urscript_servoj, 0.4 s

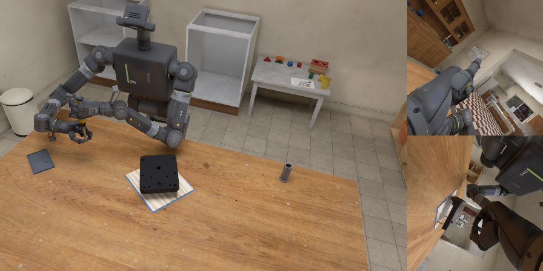R joints 31 42 -28 95 127 -78 -159, 431 -112 163, 45 87 -19, -89 46 0, 0, tips 18 39 107, 19 51 108, 7 45 63, -10 43 56, -22 41 51. L joints 35 0 -42 115 23 -32 90, 424 -174 372, -6 -99 14, -98 3 -20, 0, tips 68 -94 79, 21 -34 68, 6 -30 60, -11 -25 55, -29 -43 71. Torso joints 265. Base. Camera 1317 624 1126, -75 -17 -65, -27 96 7
servoj([0.5442, 0.7338, -0.4809, 1.6651, 2.2237, -1.3671, -2.7831]) # right
rq_move(255) # right
set_thumb([0.018, 0.039, 0.107]) # right
set_index([0.019, 0.051, 0.108]) # right
set_middle([0.007, 0.045, 0.063]) # right
set_ring([-0.010, 0.043, 0.056]) # right
set_little([-0.022, 0.041, 0.051]) # right
servoj([0.6028, 0.0005, -0.7313, 1.9994, 0.4077, -0.5498, 1.5622]) # left
rq_move(255) # left
set_thumb([0.068, -0.094, 0.079]) # left
set_index([0.021, -0.034, 0.068]) # left
set_middle([0.006, -0.030, 0.060]) # left
set_ring([-0.011, -0.025, 0.055]) # left
set_little([-0.029, -0.043, 0.071]) # left
set_torso([0.265])
set_base([0.000, 0.000, 0.0000])

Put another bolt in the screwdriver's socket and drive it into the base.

servoj([0.5611, 0.7237, -0.4895, 1.6382, 2.2290, -1.4049, -2.7951]) # right
set_thumb([0.021, 0.059, 0.094]) # right
set_index([0.024, 0.031, 0.091]) # right
set_little([-0.021, 0.041, 0.051]) # right
servoj([0.6048, 0.0005, -0.7313, 2.0010, 0.4074, -0.5556, 1.5629]) # left
rq_move(254) # left
set_thumb([0.064, -0.096, 0.079]) # left
set_index([0.022, -0.035, 0.063]) # left
set_middle([0.005, -0.033, 0.058]) # left
set_ring([-0.011, -0.028, 0.051]) # left
set_little([-0.029, -0.043, 0.070]) # left
set_base([0.000, 0.000, -0.0001])
